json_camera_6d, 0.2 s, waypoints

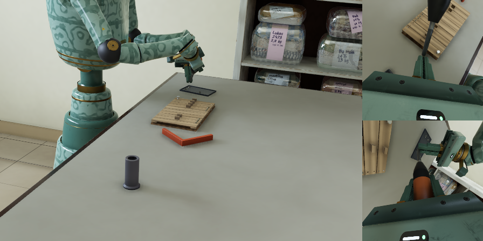R 70 -233 1994, 25 25 93, -43 -84 34, 37. L 37 -182 2112, 9 92 -38, -98 1 -20, 2. Base. Camera 643, 6 -94 -34
{"right": {"position": [0.070, -0.233, 1.994], "rotation": [-0.868, 0.485, 0.106, -0.428, -0.838, 0.339], "gripper": 0.037}, "left": {"position": [0.037, -0.182, 2.112], "rotation": [0.183, -0.388, -0.903, -0.979, 0.010, -0.202], "gripper": 0.002}, "base": [0.000, 0.000, 0.000]}

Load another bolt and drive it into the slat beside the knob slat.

{"right": {"position": [0.069, -0.232, 1.998], "rotation": [-0.869, 0.484, 0.105, -0.426, -0.839, 0.338], "gripper": 0.000}, "left": {"position": [0.038, -0.184, 2.106], "rotation": [0.182, -0.405, -0.896, -0.979, 0.009, -0.203], "gripper": 0.006}, "base": [0.000, 0.000, 0.000]}
